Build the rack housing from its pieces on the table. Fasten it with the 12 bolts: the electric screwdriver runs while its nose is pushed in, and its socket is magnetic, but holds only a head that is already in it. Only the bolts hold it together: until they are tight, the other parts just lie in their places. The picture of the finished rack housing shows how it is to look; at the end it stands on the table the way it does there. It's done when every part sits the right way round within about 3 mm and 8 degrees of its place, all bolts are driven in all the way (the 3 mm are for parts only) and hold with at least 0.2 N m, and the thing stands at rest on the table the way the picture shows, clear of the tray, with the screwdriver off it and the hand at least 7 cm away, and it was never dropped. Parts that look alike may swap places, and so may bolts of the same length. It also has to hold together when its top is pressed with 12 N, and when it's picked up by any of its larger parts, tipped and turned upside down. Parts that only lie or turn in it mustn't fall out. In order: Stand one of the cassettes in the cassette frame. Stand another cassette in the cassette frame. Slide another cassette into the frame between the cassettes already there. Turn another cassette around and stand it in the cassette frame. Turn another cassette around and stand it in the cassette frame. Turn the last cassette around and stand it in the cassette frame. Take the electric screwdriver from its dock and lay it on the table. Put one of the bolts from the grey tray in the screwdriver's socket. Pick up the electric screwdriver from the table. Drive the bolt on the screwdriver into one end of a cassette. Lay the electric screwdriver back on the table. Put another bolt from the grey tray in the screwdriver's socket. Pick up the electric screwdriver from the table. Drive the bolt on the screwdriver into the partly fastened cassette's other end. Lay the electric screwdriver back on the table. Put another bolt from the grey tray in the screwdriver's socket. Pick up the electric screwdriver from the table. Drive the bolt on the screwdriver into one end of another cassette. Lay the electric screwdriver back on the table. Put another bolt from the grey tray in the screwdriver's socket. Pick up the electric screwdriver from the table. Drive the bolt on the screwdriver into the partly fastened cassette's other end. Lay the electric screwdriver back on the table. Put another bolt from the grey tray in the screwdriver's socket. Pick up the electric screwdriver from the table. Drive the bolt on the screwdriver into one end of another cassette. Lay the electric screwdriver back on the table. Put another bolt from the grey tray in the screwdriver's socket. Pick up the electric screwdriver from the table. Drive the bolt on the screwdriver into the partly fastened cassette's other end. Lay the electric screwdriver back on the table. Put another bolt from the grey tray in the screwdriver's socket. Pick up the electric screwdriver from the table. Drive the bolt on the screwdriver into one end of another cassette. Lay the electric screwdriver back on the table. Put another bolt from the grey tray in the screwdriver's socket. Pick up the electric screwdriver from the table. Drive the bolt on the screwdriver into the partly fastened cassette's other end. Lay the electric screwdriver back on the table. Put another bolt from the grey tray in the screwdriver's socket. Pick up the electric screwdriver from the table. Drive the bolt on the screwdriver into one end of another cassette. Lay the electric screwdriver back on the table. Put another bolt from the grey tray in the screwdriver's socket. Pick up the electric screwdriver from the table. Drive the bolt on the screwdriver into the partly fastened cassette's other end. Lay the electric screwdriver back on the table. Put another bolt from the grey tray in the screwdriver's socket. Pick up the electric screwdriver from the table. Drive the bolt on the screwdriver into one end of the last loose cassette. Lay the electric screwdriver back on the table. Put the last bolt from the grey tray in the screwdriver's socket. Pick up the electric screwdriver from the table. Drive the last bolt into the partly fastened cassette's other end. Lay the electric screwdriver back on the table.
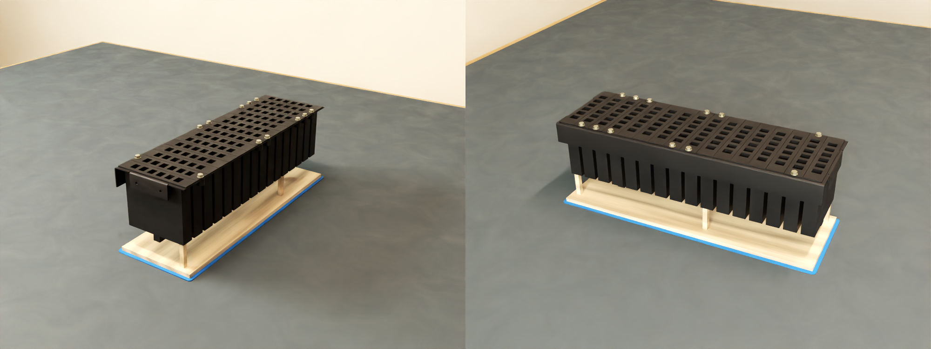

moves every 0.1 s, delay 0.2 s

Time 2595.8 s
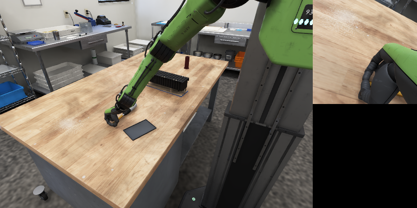C533 R438652433490599488423500563000t517539606i520552608m507544565r490542557e506546424

R499499501
R500498501501499500500
R501498500
R502498500502499499500
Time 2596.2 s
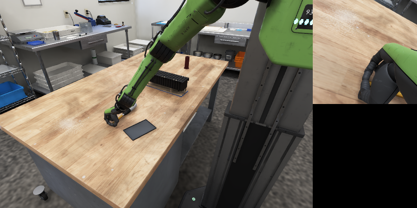C533 R437652433491599490421499562000t518539606i520552608m507544565r490542557e506546423

R502498499502499499500
R503499499
R503500500
R503501500501500499500
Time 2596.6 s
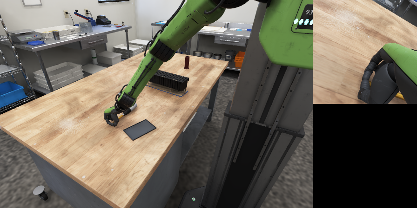C533 R438651433492599492420498560000t518539606i520552608m507544565r490542557e506545424

R502501499502499499500
R502501499
R502500500
R503500500501500500500
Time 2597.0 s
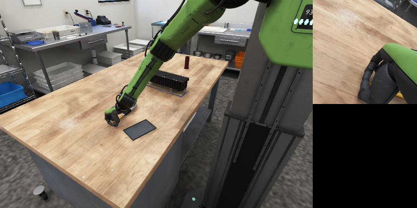C533 R439651433493600494420498560000t518539606i520552608m507544565r490542557e506545424

R502500500502500499500
R502500500502499499500
R502500501502499499500
R501500502502498499500
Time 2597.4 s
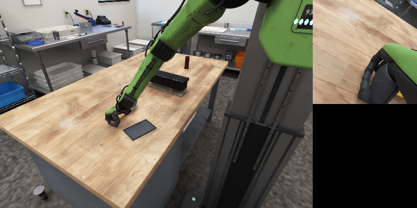C533 R440652433494600496420498560000t518539606i520552608m507544565r490542557e506545424

R499500501
R498499501501499500500
R498499501
R499499502499500500500
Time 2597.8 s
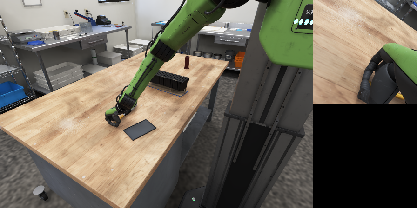C533 R440652433495600498418497558000t518539606i520552608m507544565r490542557e506545424

R499499502498501501500
R499499503498501501500
R499500502498501501500
R499500502498501501500
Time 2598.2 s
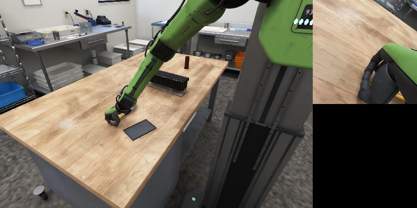C533 R439651434494600497418497558000t518539606i520552608m507544565r490542557e506545424

R499500502498502501500
R499500502
R499500502500500500500
R500500501501499500500
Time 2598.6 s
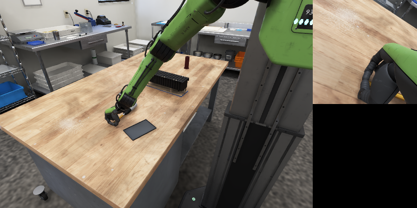C533 R439652435493600494420498559000t518539606i520552608m507544565r490542557e506545424

R500499501502499499500
R501499500502498499500
R502499500
R502500500501500500500
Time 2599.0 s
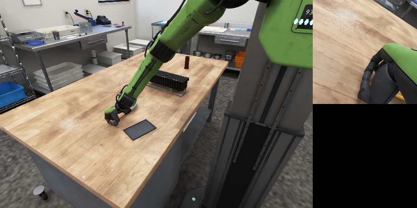C533 R438652435493600495419497559000t518539606i520552608m507544565r490542557e506546424

R502500500
R501500498499500500500
R499500497
R498500496499500501500
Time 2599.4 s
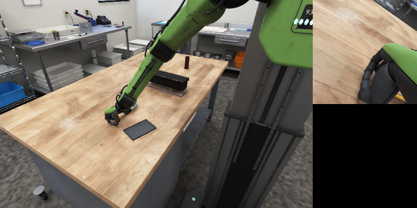C533 R439652435494600497419497558000t518539606i520552608m507544565r490542557e506545424

R497500495
hold
Rt500504498i500496498
Rt500503499
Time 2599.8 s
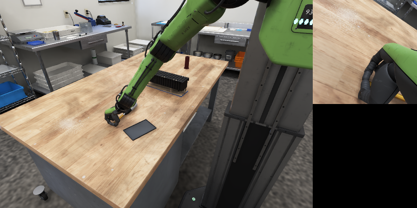C533 R438652434494600496419497558000t518539606i520551608m507544565r490542557e506546424

hold
hold
hold
R500498499t500502499i500500499m500500502r500499503
R500496499t500500501i500502500m500500504r500499505
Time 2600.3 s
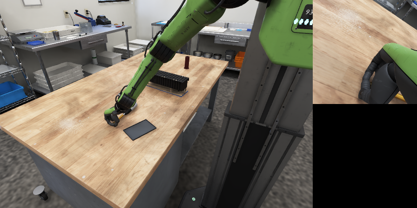C533 R438652433494600496419497558000t517540606i519551608m507544565r490542557e506546423

R500493501499500501500t500493501i499508500r500498506
R501489504498501501500t500490501i499511501r500499505
R503487505498501501500t500493500i499509500m499500502r500499504
R505487506498502501500m499500505
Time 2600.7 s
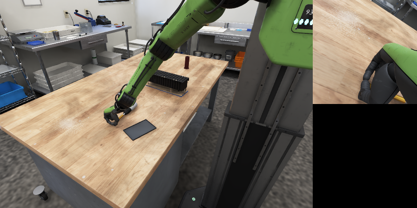C533 R438650433493600495419497558000t517536606i519556608m507544569r490540563e506544425

R506489507498502500500
R507492509499502500500m500500502
R507494510499502500500m500500502
R506495510499502500500
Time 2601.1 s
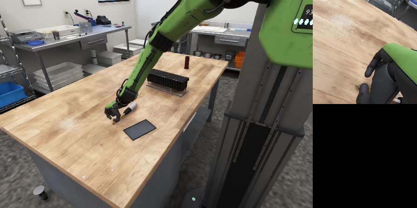C533 R440644436492599492420498560007t517532606i518563608m506544573r490540566e505537430

R505495508m500500501
R504496506500501500500
R503497504500501500500
hold
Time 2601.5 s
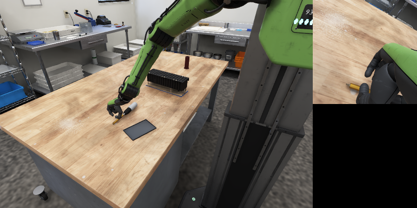C533 R442642440492599492422499563007t517532606i518563608m506544574r490540566e505533433

hold
hold
hold
hold
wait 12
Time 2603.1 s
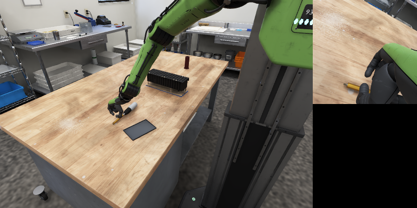C533 R443642441492599491422499563007t517532606i518563608m506544574r490540566e505532434

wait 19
Rt500499501i499501502
Rt501493508i499508510m500501507
Rt501482516i500523517m499511531
Rt500469517i503535514m499540548
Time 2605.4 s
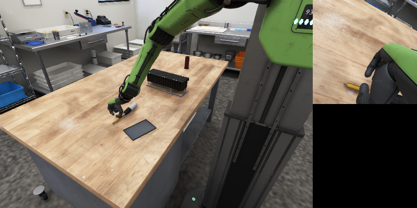C533 R443642441492599492422499563007t517531606i518563608m506544574r490540566e505532434

Rt500466508i506531505m500553540
Rt498476501m501548518
Rt497488498i504507498m501527502
Rt497495499m501512500
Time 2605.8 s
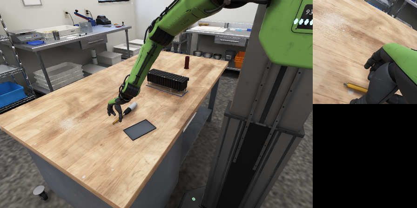C533 R443642441492599492422499563073t518501625i520599626m505578623r490540566e505532434

hold
Rm500502500
hold
hold
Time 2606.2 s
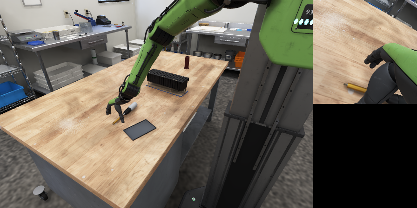C533 R443642441492599491422499563096t515488623i524606624m506606625r490540566e505532434

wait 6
R499499497499499500500t500505501i500489501m500494500
R494497489498495500500t500511501i500483501m500488500
R489495479496491499500t500513501i500485501m500488500
R485493467495488499500t500513500i500486500m500488500
R483492460494486499500t500512500i500494500m500488500
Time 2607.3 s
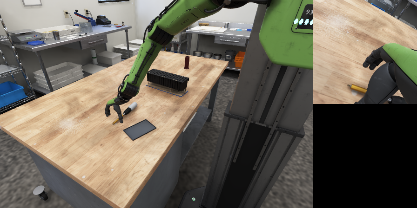C533 R441641437493599489419501559084t515496624i524592625m506597625r490540566e504532433

R482492456493484500500t500511500i500495500m500488500
R482492455493484501500t500505500i500497500m500495500
R483493455493484501500t500504500m500496500
R485492455493484502500i500498500
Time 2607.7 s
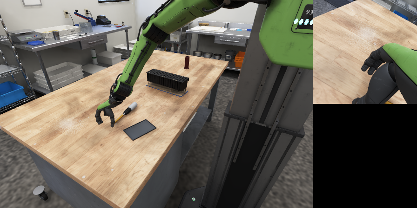C533 R434638420497598479409506540057t515511624i524583625m506583625r490540566e499529432

R486491456494484502500t500507499i500496500m500496499r500500497
R487490456494484503500i500496500m500496499
R487488454494484504500t500499500i500501500m501500500r500500501
R487488454494485505500m500502501
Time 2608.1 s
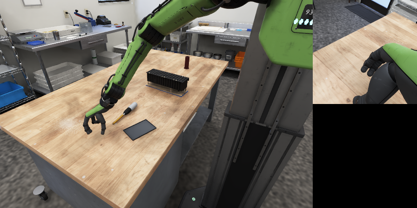C533 R428634400501595470402506517048t515516624i524579625m506579625r490540564e495530428

R490490460494487505500
R493494469495489505500m500501500
R495497479497492504500
R496498486498496503500
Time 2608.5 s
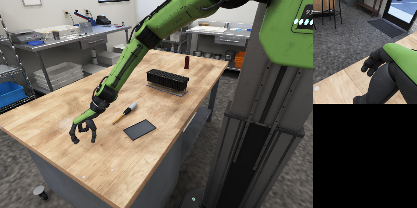C533 R423629382501593462400499495052t515513624i524580625m506580626r490540566e492532424

R498499493
hold
hold
hold
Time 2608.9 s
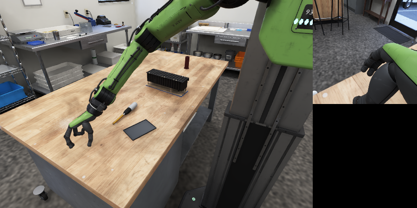C533 R422628377500592460401495489052t515513624i524580625m506580625r490540566e492535422

hold
R500500501 B500500495
R499501507 B500500484
R499503518500502499500 B500500470
R499504528500504498500 B500500457
R500504532500505497500 B500500446
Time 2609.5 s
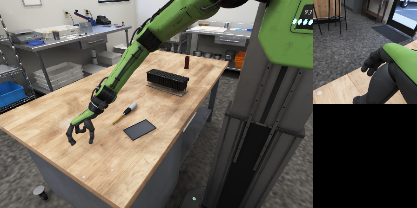C533 R422629384499592460400496493052t515513624i524580625m506581625r490540566e494535424

R502504530500505497500 B500500437
R504504526500504498500 B500500431
R505503521500503499500 B500500426
R504502515500502499500 B500500424
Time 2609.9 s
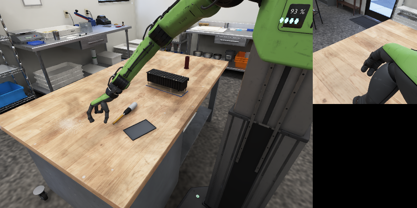C533 R430631424493592461401500517052t515513624i524581625m506581625r490540566e505534439

R504501510500502499500 B500500425
R502500503 B500500428
R498499497501500500500 B500500433
R495499491501498501500 B500500441
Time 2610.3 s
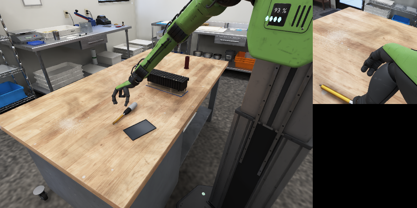C533 R451632463485592463409501541052t515513624i524581625m506581625r490540566e525534456

R491498485501497501500 B500500452
R488497480501497501500 B500500463
R485495477501496502500 B500500475
R483495475501495502500 B500500488
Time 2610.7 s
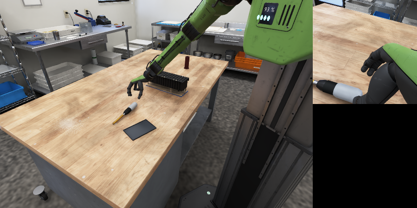C533 R466631481479592467416500554052t515513624i524581625m506581625r490540566e542534465

R483495474501495503500
R486496477501496502500
R491498484
R496499492500499501500
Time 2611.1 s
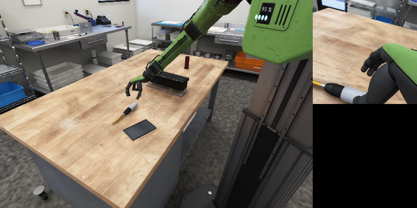C533 R463629475477592468414496551052t515513624i524581625m506581625r490540566e546535467

R499499498
hold
hold
hold
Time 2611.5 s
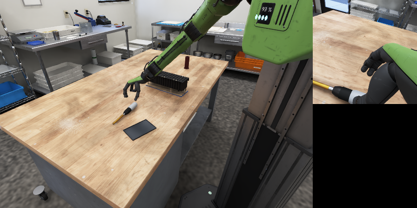C533 R461628471476592467413495549052t515513624i524581625m506581625r490540566e545535467

hold
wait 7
R500502500
R500510499501499502500
R499518498501499504500
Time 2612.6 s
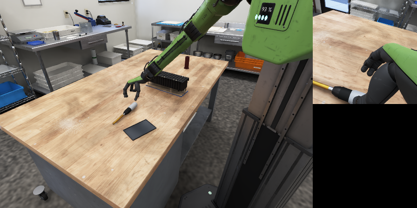C533 R461629471476592467413495549052t515513624i524581625m506581625r490540566e545535467

R499517498501499503500
R500512497501500502500
R500506498
hold
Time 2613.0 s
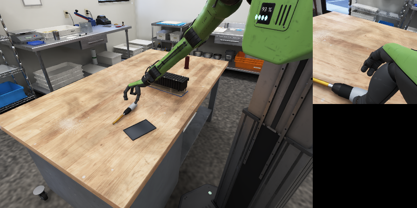C533 R461634471473591468413491548052t515513624i524581625m506581625r490540566e546543462

hold
R500500500
hold
hold
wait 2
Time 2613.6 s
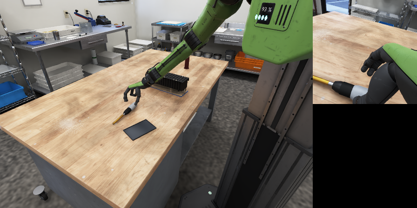C533 R461636471472591469413490548052t515513624i524581625m506581625r490540566e546544460

hold
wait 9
R500501500
R500505500501500501500
R500510500
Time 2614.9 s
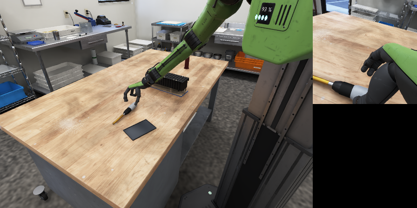C533 R461636471472591469413490548052t515513624i524581625m506581625r490540566e546544460

R500515499501501502500
R500517499501501502500
R501517499501501502500
R501515499
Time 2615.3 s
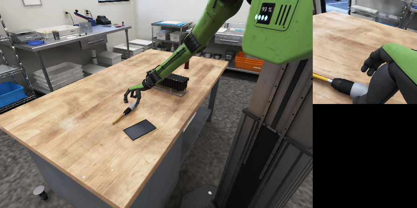C533 R461640471471591470413488549052t515513624i524581625m506581625r490540566e545549457

R501511500501501501500
R500507500
hold
hold
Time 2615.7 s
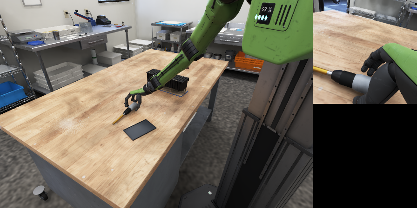C533 R461646471468590471414486550052t515513624i524581625m506581625r490540566e542554450

hold
Rr501501500
Rt500502500i500498500m500498500
Rt500505500i500495500m500495500
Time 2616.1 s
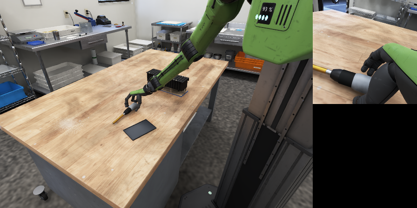C533 R461646471468591472415485550053t515513624i524581625m506581625r490540566e541555450

Rr500500501
Rt500505500i500495500m500495500
Rt500504500i500495500m500495500
R500501499t500504500m500495500
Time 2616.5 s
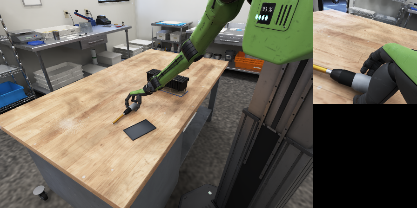C533 R461647471468591472415485550045t515516624i524576625m506576625r491541566e541555450

Rt500504500i500496500m500495500
Rt500504500i500496500m500495500
Rt499504500i500496500m500495500
Rt499504500i500501500m499500500
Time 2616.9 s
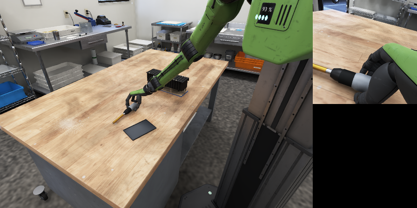C533 R461647471468591472415485550035t516521624i524571625m506570625r490540566e541555450

Rt500504500m500501500
Rt500502499i500498499m500498499
Rt500506499i499495500m500495499r500500498
Rt501509498i499493499m500493498r500500497
Ri499495499
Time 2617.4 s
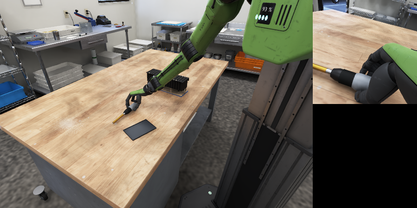C533 R461647471468591472415485550032t515523624i524571625m506569625r490541566e541555450

Rt501510498i500495499r500500497
hold
Rr500500497
Rr500500497
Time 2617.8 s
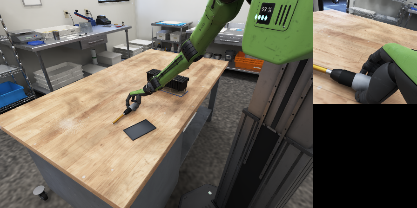C533 R461647471468591472414485550029t515524624i524569625m506567625r490541563e541555450

hold
Rt501513497i499493498m500494498r500501497
Rt502519495i499490498m499491497
Rt502520495m499490497
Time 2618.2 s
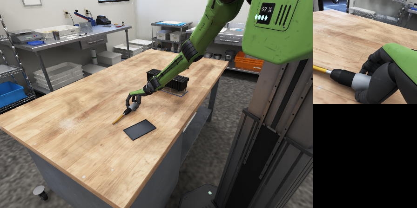C533 R461647471468591472415485550029t515524624i524569625m506567625r490541559e541555450

Rr499501499
Rr499501499
Ri498489497
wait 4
Rt501519495
hold
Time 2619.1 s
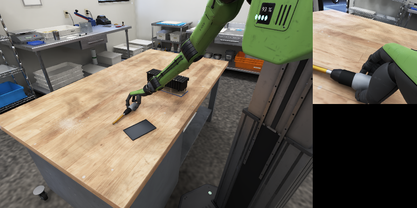C533 R461647471468590472415485550028t515525624i524569625m506567625r489543556e541555450

hold
hold
hold
hold
hold
hold
hold
hold
Rm500491497
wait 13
R500494501500499500500
R499487501499498499500
R498477501498498498500t501519495
